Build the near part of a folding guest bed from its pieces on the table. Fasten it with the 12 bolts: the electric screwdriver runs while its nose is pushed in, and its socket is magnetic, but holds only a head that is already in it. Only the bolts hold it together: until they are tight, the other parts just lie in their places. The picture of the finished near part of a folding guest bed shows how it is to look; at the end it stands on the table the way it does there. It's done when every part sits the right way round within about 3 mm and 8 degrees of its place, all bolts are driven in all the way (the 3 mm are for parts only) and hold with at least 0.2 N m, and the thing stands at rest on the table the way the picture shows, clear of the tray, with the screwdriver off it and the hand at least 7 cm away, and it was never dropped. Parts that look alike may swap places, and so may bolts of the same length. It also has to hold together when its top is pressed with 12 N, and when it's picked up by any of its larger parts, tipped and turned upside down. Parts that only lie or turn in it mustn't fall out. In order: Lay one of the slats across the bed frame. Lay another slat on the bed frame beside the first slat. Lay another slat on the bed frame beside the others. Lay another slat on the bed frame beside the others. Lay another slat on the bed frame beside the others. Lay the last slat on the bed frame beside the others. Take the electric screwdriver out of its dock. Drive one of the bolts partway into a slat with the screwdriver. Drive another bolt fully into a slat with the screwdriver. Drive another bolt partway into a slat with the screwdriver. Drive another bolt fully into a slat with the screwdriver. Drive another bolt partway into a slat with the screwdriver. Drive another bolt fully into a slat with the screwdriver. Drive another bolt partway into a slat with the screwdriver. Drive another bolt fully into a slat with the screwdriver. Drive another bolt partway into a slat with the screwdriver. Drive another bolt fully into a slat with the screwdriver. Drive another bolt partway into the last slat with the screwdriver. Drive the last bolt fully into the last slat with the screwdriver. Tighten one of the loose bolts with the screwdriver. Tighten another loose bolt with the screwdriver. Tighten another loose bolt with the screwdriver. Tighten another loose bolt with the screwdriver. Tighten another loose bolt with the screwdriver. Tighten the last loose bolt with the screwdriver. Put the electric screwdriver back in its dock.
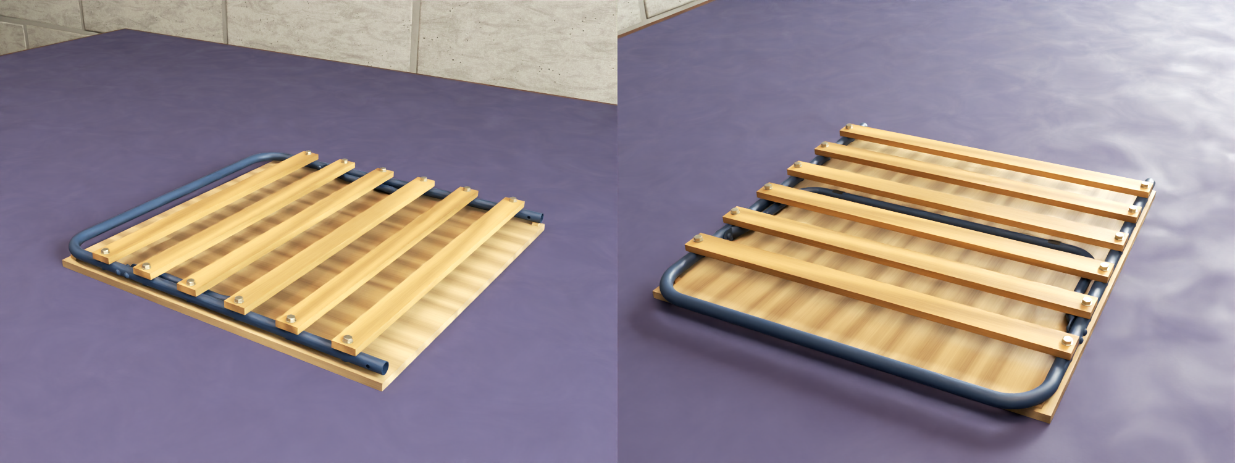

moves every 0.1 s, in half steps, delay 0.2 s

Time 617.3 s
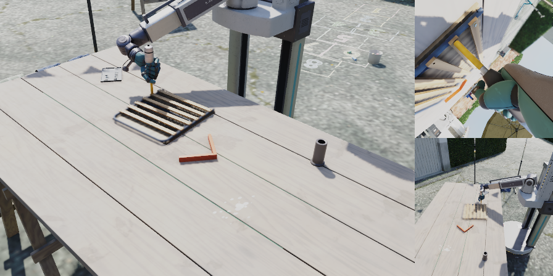C534 R446682627512514402595526515000t536565602i519532574m506529574r492526569l479527570e435655682

R498504499i501500491
hold
hold
Rr499503483
R498504499
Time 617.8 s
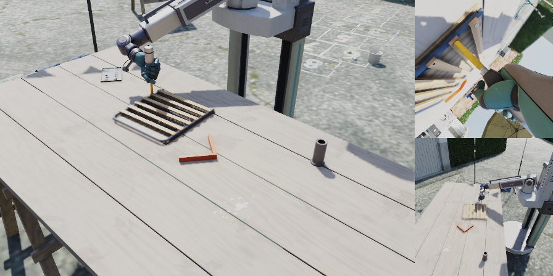C534 R446682627512515402595526515000t536565602i519532574m506529574r492526569l479527570e435655682

Rt499503499
R498504499
Rr500503483
Ri502500490
R498504499t498503498
hold
hold
R498504499
Rt498503498i501500490
Rr501503483
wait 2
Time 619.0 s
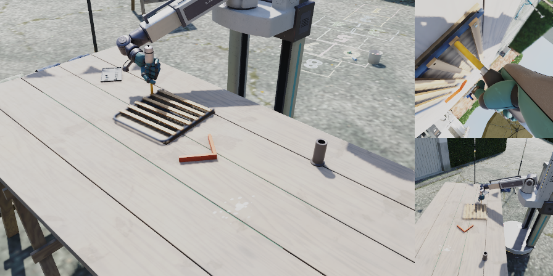C534 R446682627512515402595526515000t536565602i519531574m506529574r491526569l479527570e435655682

hold
hold
Rr500503483
Ri500500490
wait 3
R497502501
R497498501m499500499
R503502497506500506500
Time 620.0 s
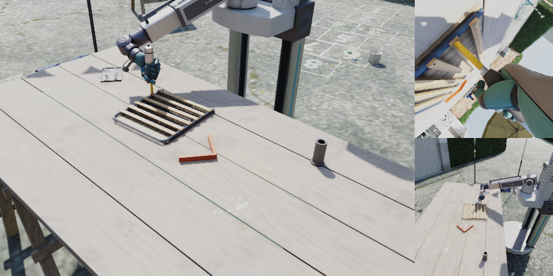C534 R446682627512515402595526515000t536565601i519532574m506529574r492526569l479527570e435655682

R510506491514500515500
R516508484520498522500t498503499m500500499
R517508482524500523500
R517508482524500523500i501500490m501500499
R517508482524500523500
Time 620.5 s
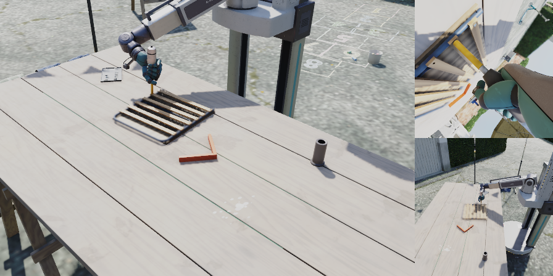C534 R448683625510524403593533518000t536565601i519532574m505529574r492526569l479527570e439650679

R517508482526500524500
R516512484526500524500
R510508491519500517500
R503502497
hold
